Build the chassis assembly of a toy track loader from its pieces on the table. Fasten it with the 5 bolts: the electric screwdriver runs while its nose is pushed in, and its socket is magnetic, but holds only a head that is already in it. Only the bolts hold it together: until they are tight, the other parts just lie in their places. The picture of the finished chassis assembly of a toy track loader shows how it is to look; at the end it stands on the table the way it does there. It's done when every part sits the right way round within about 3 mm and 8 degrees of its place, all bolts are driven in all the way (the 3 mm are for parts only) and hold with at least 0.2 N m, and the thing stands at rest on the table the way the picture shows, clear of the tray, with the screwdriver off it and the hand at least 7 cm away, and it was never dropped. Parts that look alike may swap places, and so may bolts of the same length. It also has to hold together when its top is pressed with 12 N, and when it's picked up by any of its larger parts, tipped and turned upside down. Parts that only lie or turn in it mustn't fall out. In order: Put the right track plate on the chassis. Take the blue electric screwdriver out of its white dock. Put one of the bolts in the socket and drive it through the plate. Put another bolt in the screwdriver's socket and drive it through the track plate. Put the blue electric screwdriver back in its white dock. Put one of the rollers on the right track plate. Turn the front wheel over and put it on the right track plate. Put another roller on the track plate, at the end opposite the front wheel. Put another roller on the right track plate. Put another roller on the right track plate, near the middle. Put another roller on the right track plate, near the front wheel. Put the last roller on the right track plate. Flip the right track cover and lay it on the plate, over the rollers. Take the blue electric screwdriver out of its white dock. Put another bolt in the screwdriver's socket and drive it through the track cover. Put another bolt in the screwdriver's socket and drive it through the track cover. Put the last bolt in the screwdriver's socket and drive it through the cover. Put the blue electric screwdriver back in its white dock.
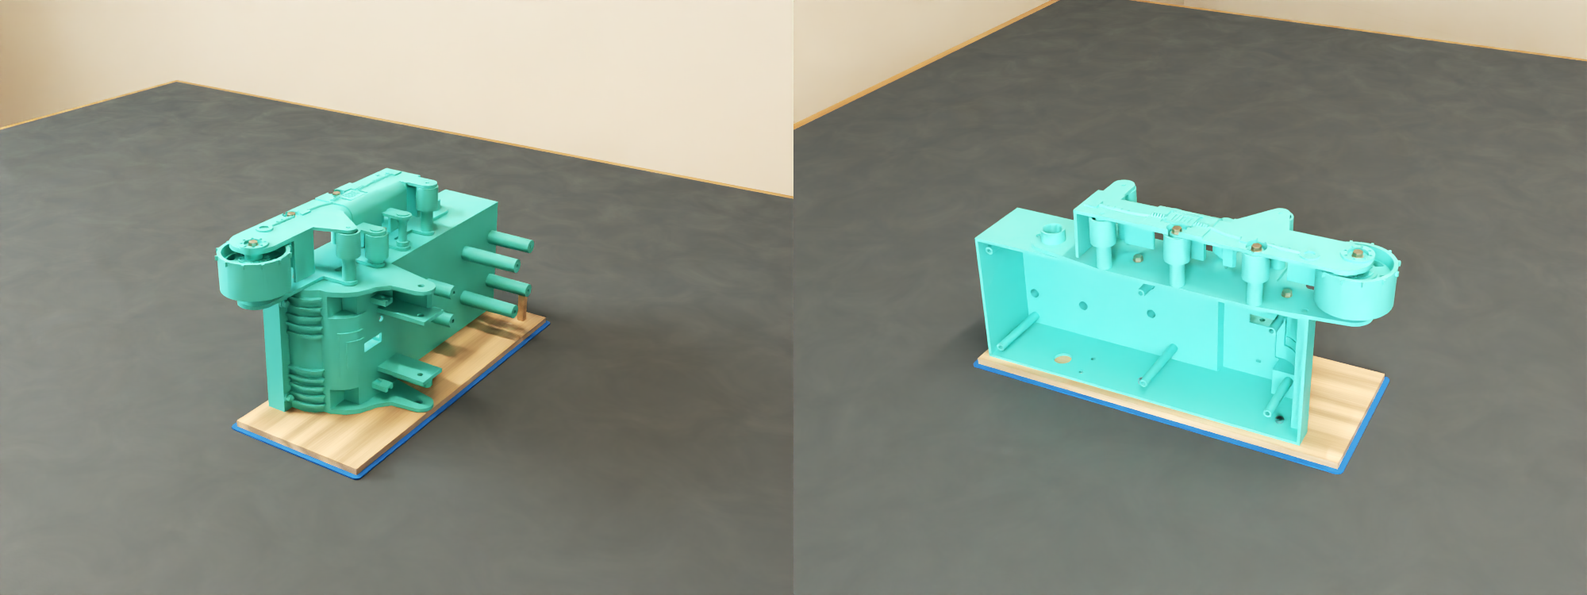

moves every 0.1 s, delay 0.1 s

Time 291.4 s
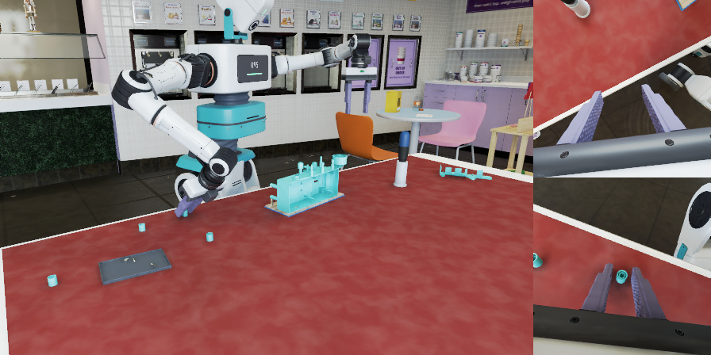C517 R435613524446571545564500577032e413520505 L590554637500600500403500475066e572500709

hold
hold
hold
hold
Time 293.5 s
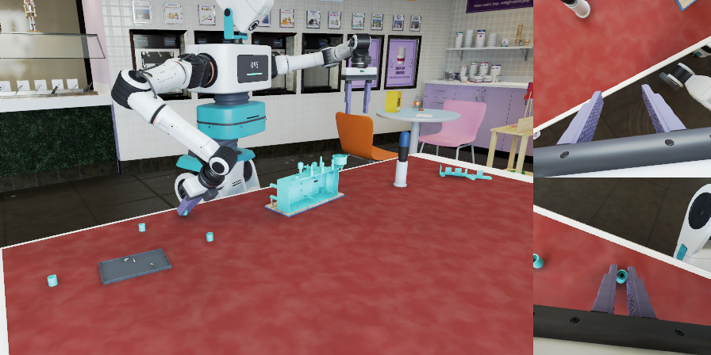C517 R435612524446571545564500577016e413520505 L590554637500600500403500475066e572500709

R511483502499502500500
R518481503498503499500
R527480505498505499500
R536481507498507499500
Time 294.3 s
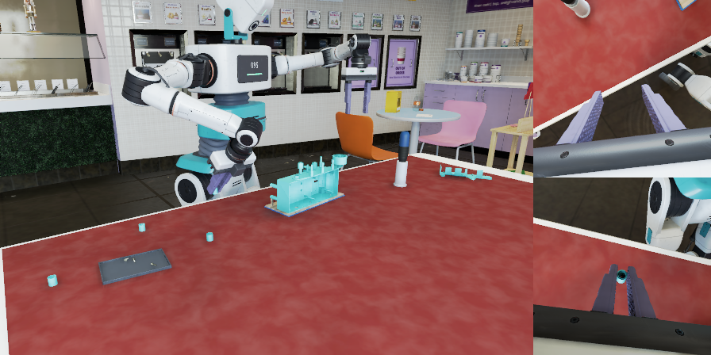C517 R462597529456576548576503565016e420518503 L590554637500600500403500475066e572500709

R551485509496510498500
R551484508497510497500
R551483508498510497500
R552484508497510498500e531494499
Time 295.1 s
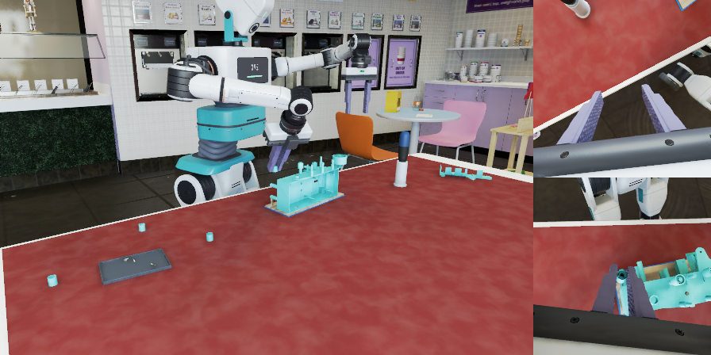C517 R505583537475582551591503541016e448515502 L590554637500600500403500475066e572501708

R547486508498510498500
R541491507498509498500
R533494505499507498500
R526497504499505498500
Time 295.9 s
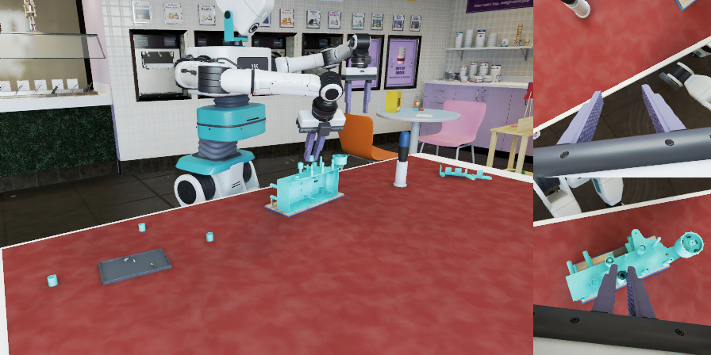C517 R534576542489585552598500522016e467513507 L590554637500600500403500475066e572501708

hold
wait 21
R500501500
R500503500
R501505501
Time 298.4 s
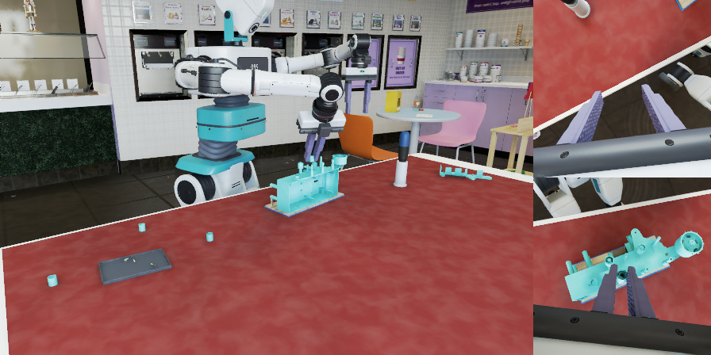C517 R534576542489585552598500522016e467514507 L590554637500600500403500475066e572501708

R501505501
R500504500
R500503499
R500502498
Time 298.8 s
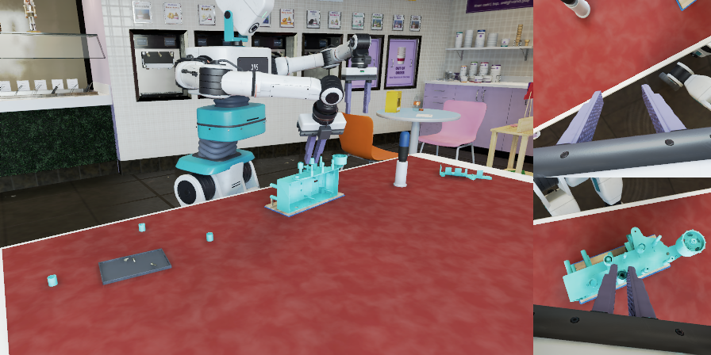C517 R535578542489585552598500522016e467515507 L590554637500600500403500475066e572501708

R501501498
R501501498
R501501497502500500500
R501501497507500501500
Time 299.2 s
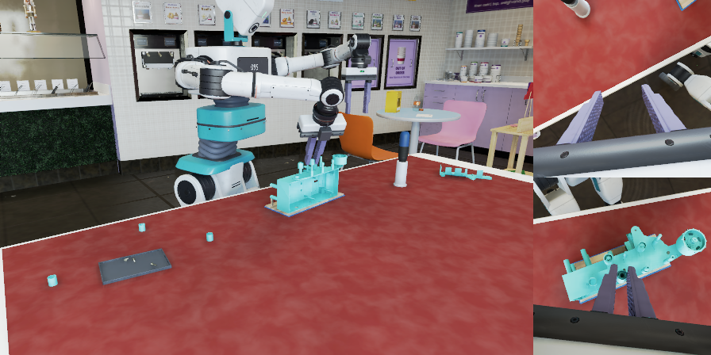C517 R535579542488585552598500522016e468515507 L590554637500600500403500475066e572501708

R501500497510500502500
R501500497512500503500
R500501498511500503500
R500502499507500502500
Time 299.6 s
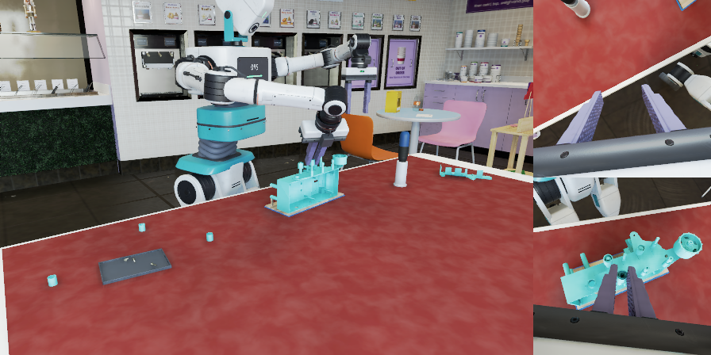C517 R535579542486575565598500522016e471519509 L590554637500600500403500475066e572501708

R500502499
R500503500
R500505500
R500505500
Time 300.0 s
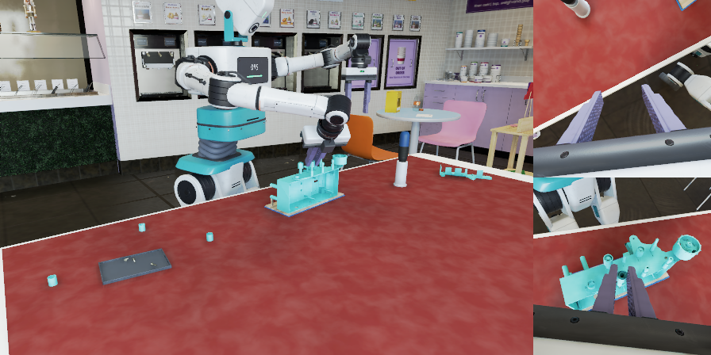C517 R535580542484571569598500522016e473522511 L590554637500600500403500475066e572501708

R500504500
R500504500
R500504500
hold
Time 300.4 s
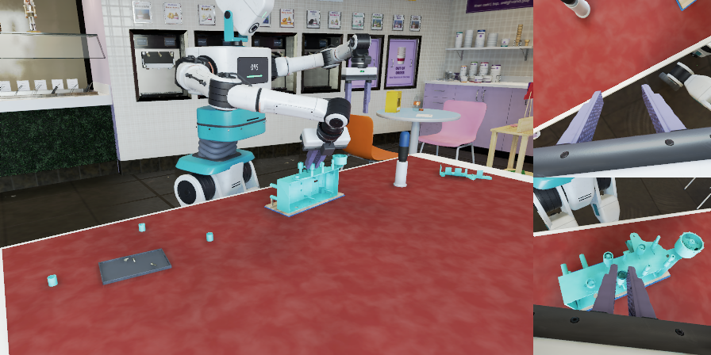C517 R535582542484571569598500522016e473523511 L590554637500600500403500475066e572501708

hold
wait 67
R500500500500500500515
R500500500500500500509
hold
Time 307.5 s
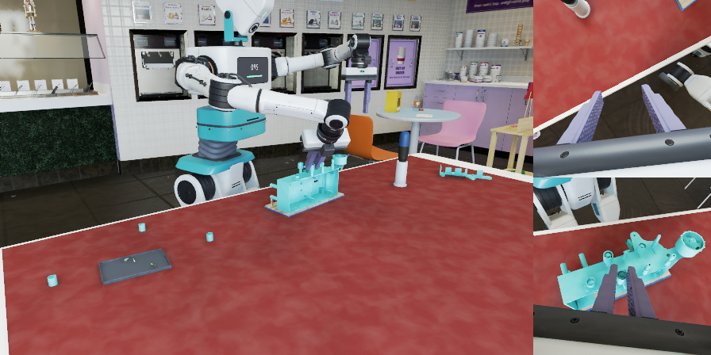C517 R535582542484571569598500522016e473523511 L590554637500600500403500475066e572501708

hold
hold
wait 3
R500499499
R500498499
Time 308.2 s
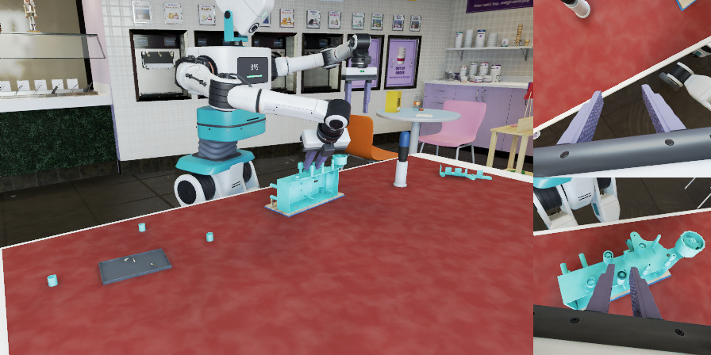C517 R535582542484571569598500522025e473523511 L590554637500600500403500475066e572501708

R500496499
R500494497
R500490495
R498484494499501500500
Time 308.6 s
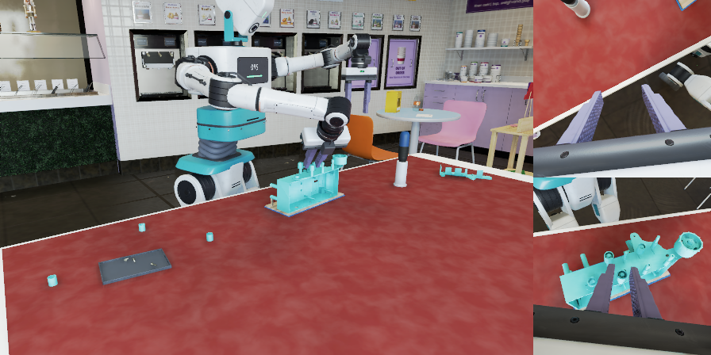C517 R535580541484571569598500522025e473522511 L590554637500600500403500475066e572501708

R496478492497501500500
R492473489496500500500
R487470485495500499500
R479471482493501499500
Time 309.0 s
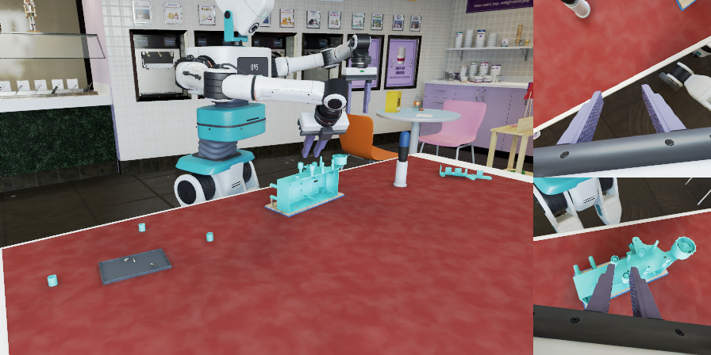C517 R533570536485574566598501521025e470517509 L590554637500600500403500475066e572501708

R472476478492502500515e468480488
R466484476492501500500 Le500500500
R462492474491501499500e461490491
R459498471491501500500 Le500503499
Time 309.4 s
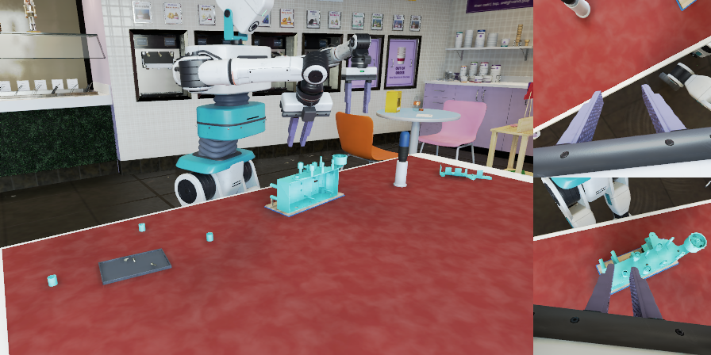C517 R519561526488582556598502519037e456510503 L590554637500600500403500475066e572501709

R457498470492501500500
R456501470492501499500
R457502469491501499500
R458500468491502500500
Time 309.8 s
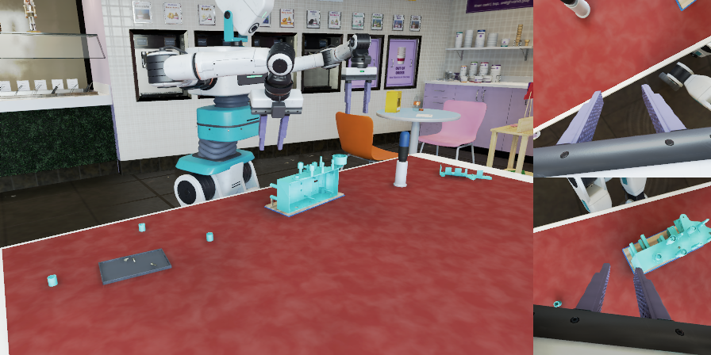C517 R500561512491589545599502516040e437507501 L590554637500600500403500475066e572501708

R457500468491502500500
R456502468491501500500
R457504469491501500500
R461510472492501499500
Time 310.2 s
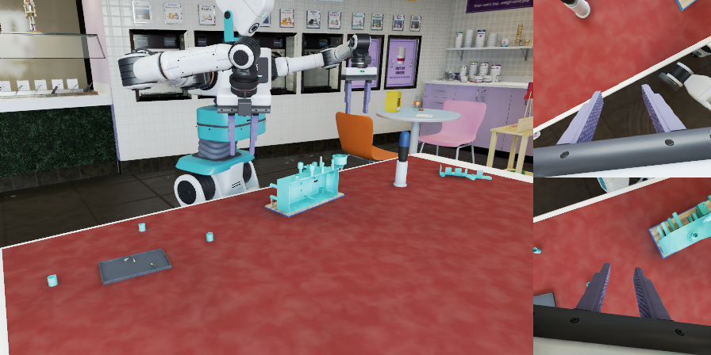C517 R481561498493594532599503513040e419508503 L590554637500600500403500475066e572501708

R467517476492501499500
R474526481491502499500
R481535486491502499500
R488542489491502499500
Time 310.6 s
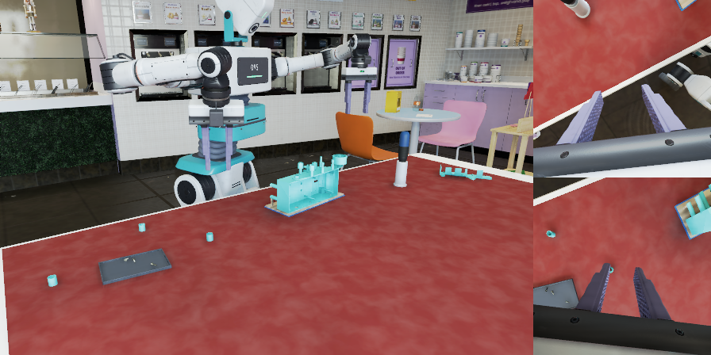C517 R468571488496598520599502510040e405511508 L590554637500600500403500475066e572501708

R493547491491502499500
R494548492491501499500
R494546493492501499500
R494539495493502498500
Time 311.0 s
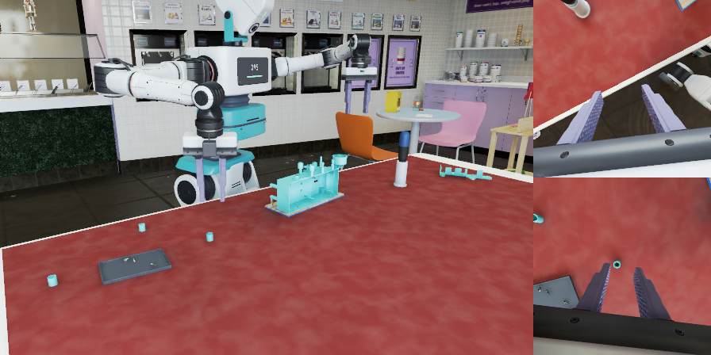C517 R465591484498600507600502508040e399513511 L590554637500600500403500475066e572501708

R496530496495501498500
R498520497496500499500
R499513498
hold
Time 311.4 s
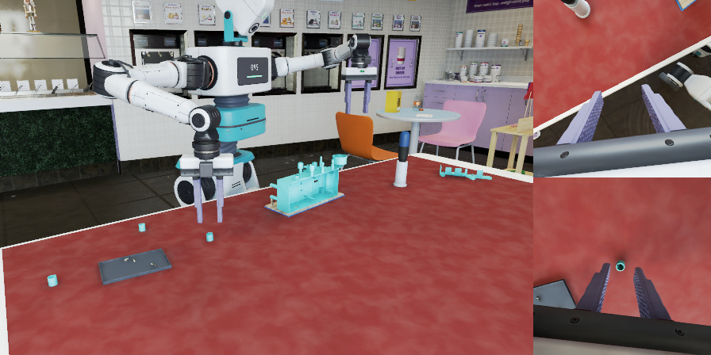C517 R463603482500600500600501507040e397514511 L590554637500600500403500475066e572501708

hold
hold
hold
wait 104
R500501499503501500500
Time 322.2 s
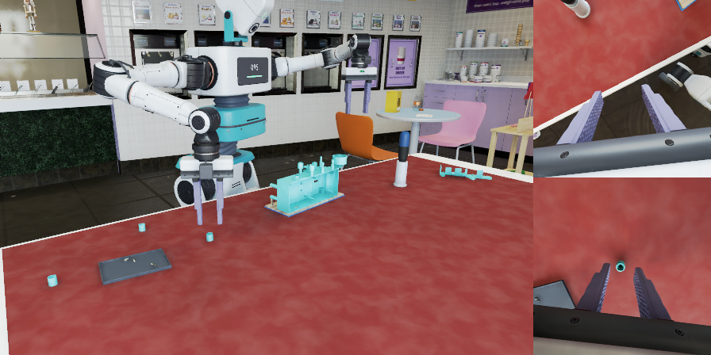C517 R463604482500600500600500507040e398514511 L590554637500600500403500475066e572501708

R499501498507501500500
R499502497511500501500
R499502497515500501500
R500503496519500501500
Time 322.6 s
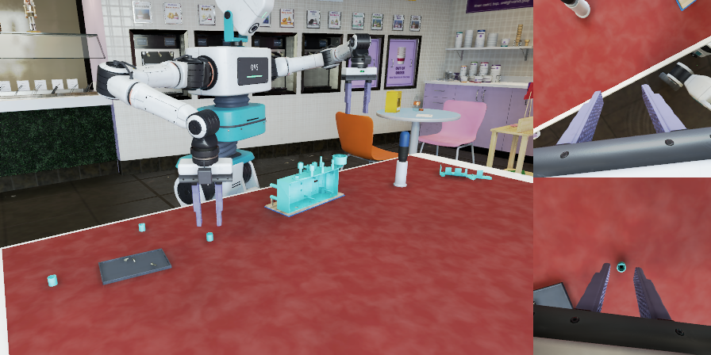C517 R463605481499599513600501506040e401514510 L590554637500600500403500475066e572501708

R499503496521500501500e536503485
R499502497519500501500
R500501497515500500500
R499501498511500501500
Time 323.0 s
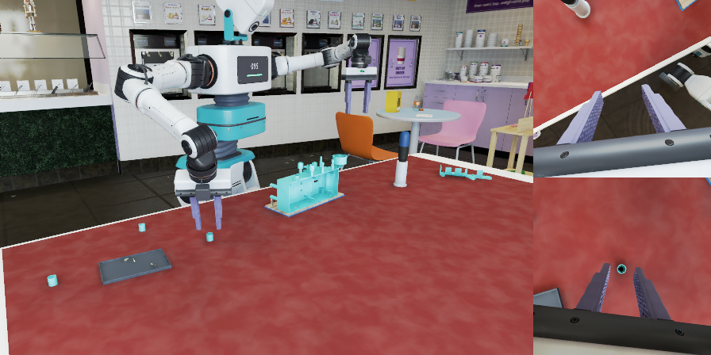C517 R462606480497591542600500506040e415516504 L590554637500600500403500475066e572501709

R500500498507500501500
hold
hold
hold
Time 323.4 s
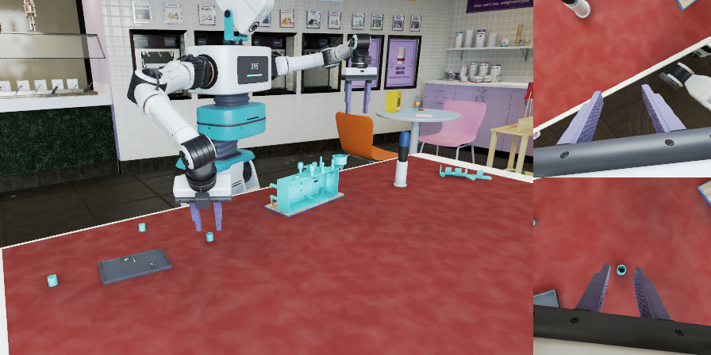C517 R462606479497587550600500506040e424519502 L590554637500600500403500475066e572501709

hold
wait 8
R500502501500501500492
R499505503
R499508506
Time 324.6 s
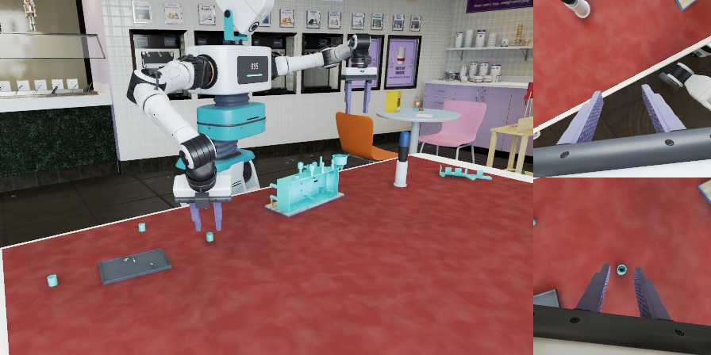C517 R462606479497587549600500506040e423519502 L590554637500600500403500475066e572501709

R499511507
R500513507
R500513507
R500510506
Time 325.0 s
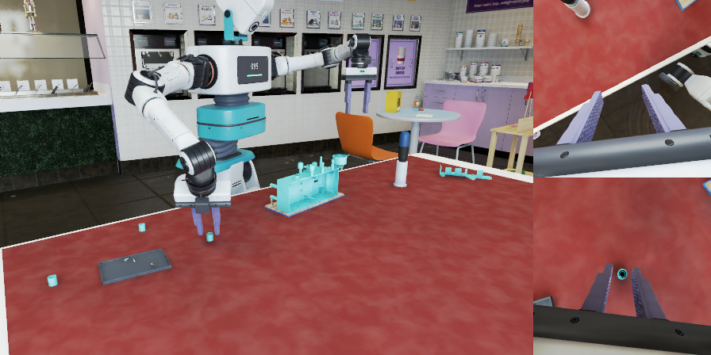C517 R462611482497587549600501505032e422520503 L590554637500600500403500475066e572501709

R500506504
R500503502
hold
hold
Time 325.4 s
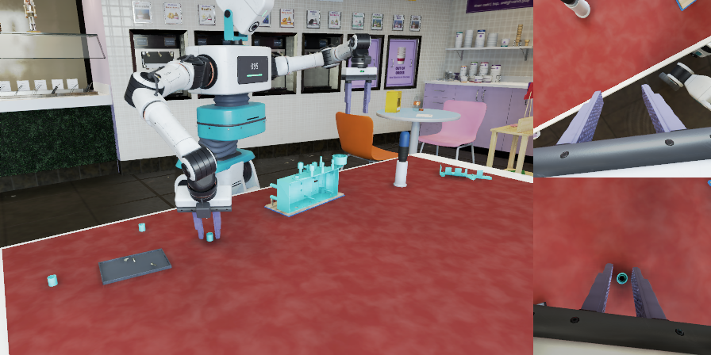C517 R462614484497587549600501505032e422521503 L590554637500600500403500475066e572501709

R500500500500500500468
hold
hold
hold
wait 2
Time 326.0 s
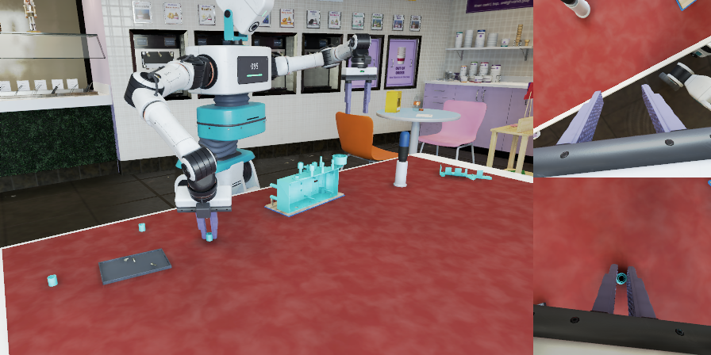C517 R462614484497587549600501505016e422521503 L590554637500600500403500475066e572501709

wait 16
R500499500
R500496499
R501492500
R503487502
R505481503499499499500
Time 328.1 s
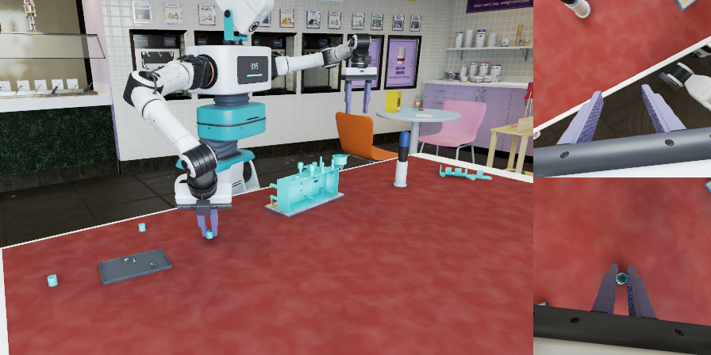C517 R462611484497587549600501505016e421520503 L590554637500600500403500475066e572501709

R509474506498499499500
R513468511498499500500
R518464515497499500500
R522463518497499499500
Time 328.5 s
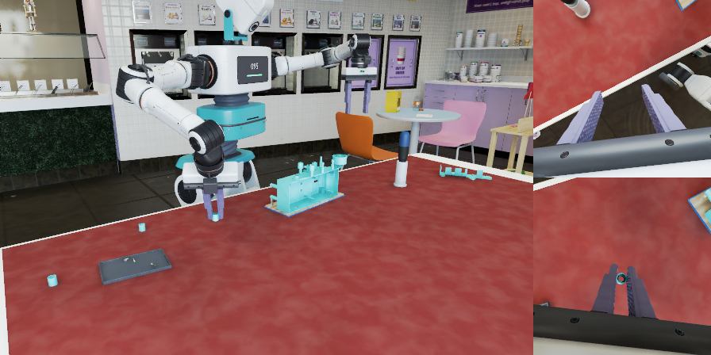C517 R467599488497589546600500507016e416516504 L590554637500600500403500475066e572501708

R525462519496498499500
R526462520496498499500
R527464522496498499500
R529468524496498499500e508490497
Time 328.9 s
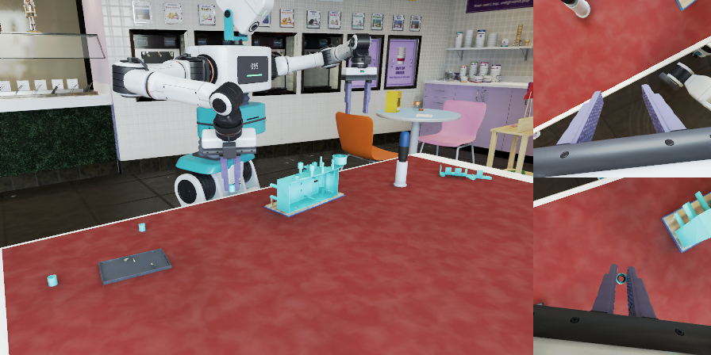C517 R478582497498592539600499509016e413513504 L590554637500600500403500475066e572501708

R530473525496498499500 Le500502500
R533479526495498499500e518492495
R535486529495498499500 Le500503499
R538491530495498499500e529489495
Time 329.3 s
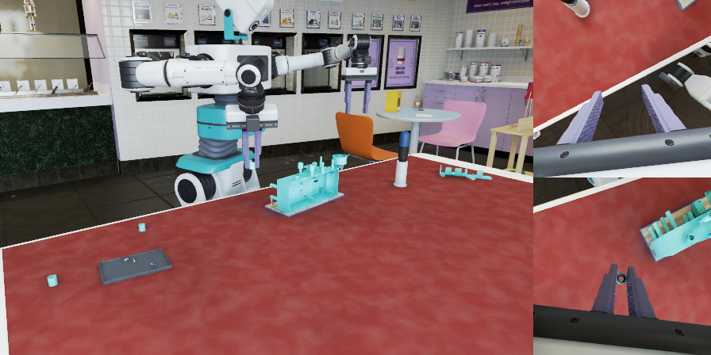C517 R492571508498595531599498513016e419510503 L590554637500600500403500475066e572501709

R538498532496498499500
R539499534496498499500
R539503535495498499500e539494499
R541502533495498499500
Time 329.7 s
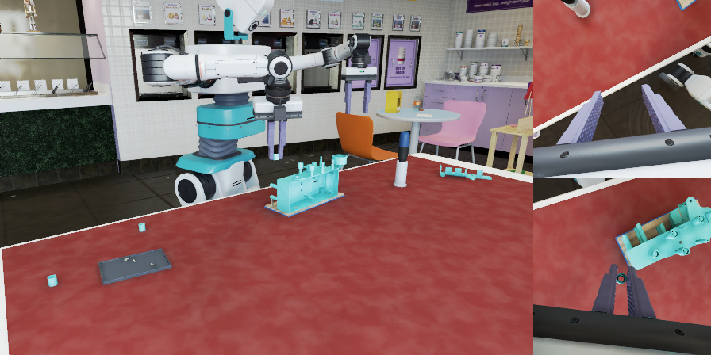C517 R509570523497597524599499516016e433506501 L590554637500600500403500475066e572501709

R540503533495498499500
R540505533495499499500
R540507532495499498500e546494511
R538508531495498498500
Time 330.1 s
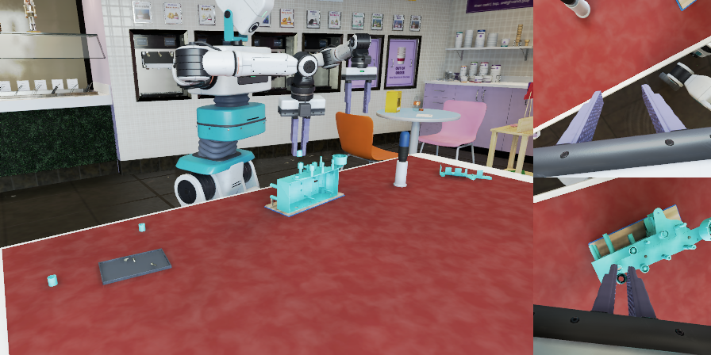C517 R527572538497599516598500518016e454504503 L590554637500600500403500475066e572501708

R534509527496498499500
R529509523497498499500
R522508517497499499500
R515507512498500499500
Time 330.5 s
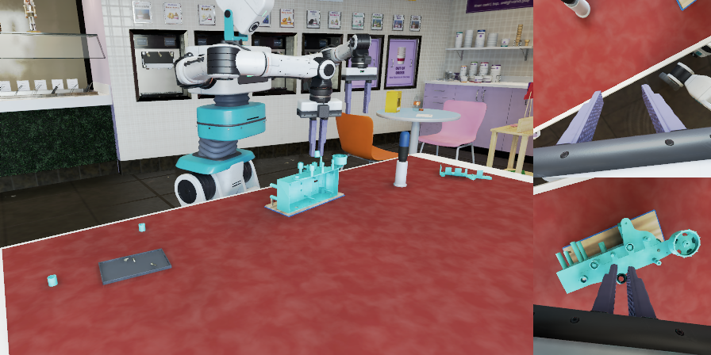C517 R541576550498599510598500521016e473503510 L590554637500600500403500475066e572501708

R509506507
R504504502
R501502500
hold
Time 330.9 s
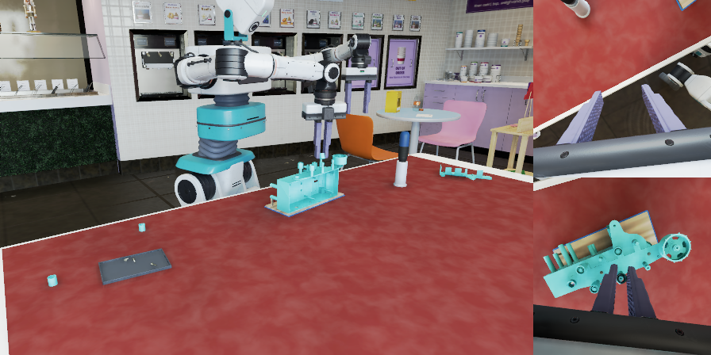C517 R544578552499600509598499521016e478504513 L590554637500600500403500475066e572501708

R500500500499500500500
hold
hold
hold
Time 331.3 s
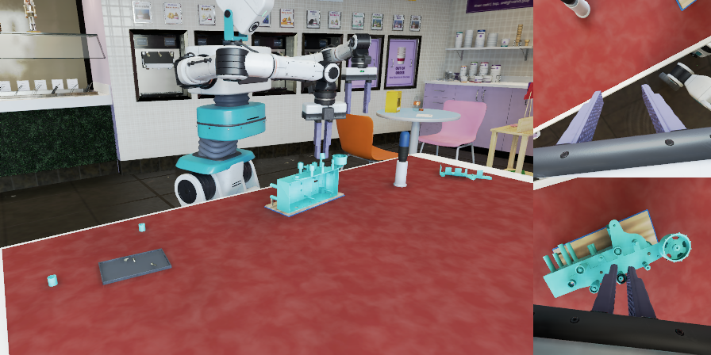C517 R544578552499600508598500521016e478504513 L590554637500600500403500475066e572501708

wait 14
R500501500
R500503500
R500505500499500500500
R500505500
R500504500
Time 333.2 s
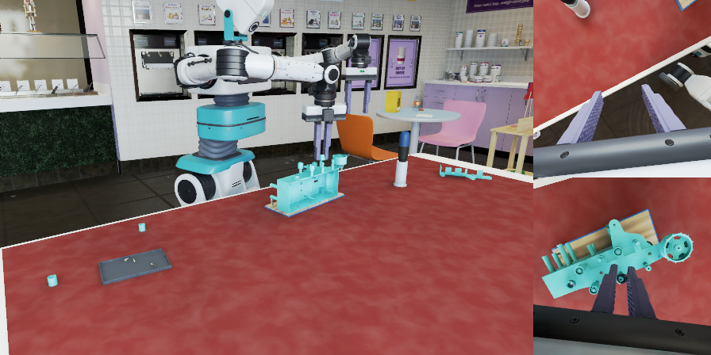C517 R544579552499600507598500521016e478504513 L590554637500600500403500475066e572501708

R500502499
R501501498
R501501497
R500500497501500501500
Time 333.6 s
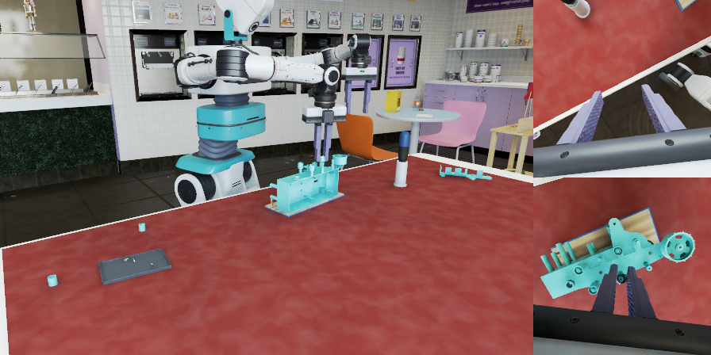C517 R544580552499600507598500521016e478505513 L590554637500600500403500475066e572501708

R500499497506500501500
R501499497512500502500
R501500497515500503500
R501500496515500503500
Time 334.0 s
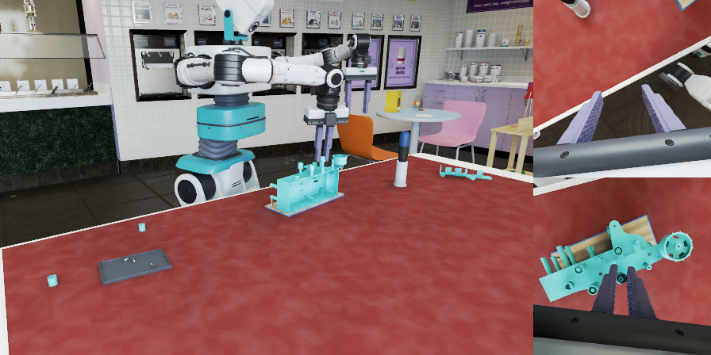C517 R544580551496598521598500522016e477507512 L590554637500600500403500475066e572501709

R501500496516500503500
R501500496517500503500
R500501497513501503500
R500502498505501501500
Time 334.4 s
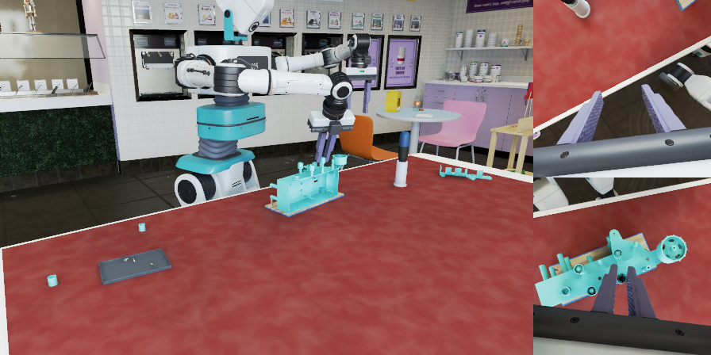C517 R544580551490588546598500522016e476514512 L590554637500600500403500475066e572501709

R500503499500500500500
R500504499
R500504499
R500505499
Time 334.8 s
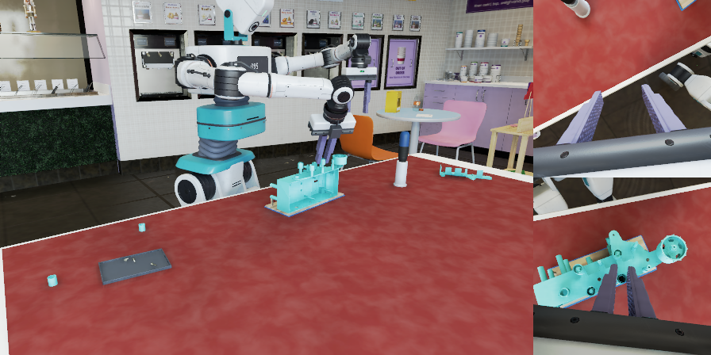C517 R544581551490587548598500522016e477516512 L590554637500600500403500475066e572501708

R500505499
R500504499
R500503499
hold
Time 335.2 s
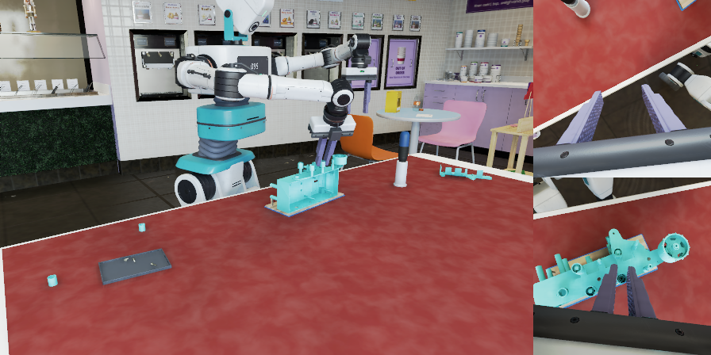C517 R544583551490587548598500522016e477517512 L590554637500600500403500475066e572501708

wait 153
R500500499500500500515
R500500499500500500509
hold
hold
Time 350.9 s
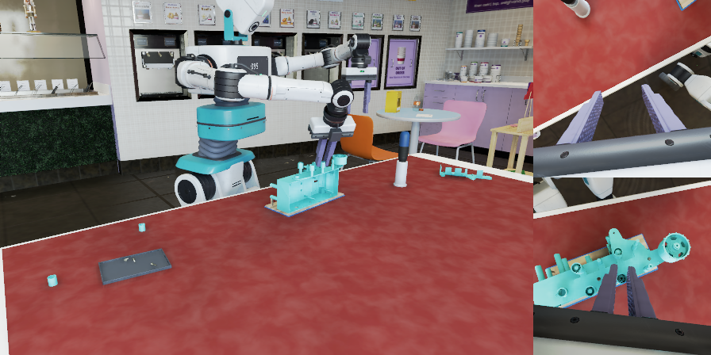C517 R544583551490587548598500522016e477517512 L590554637500600500403500475066e572501708

hold
hold
R500499501
R500498500
R500496499
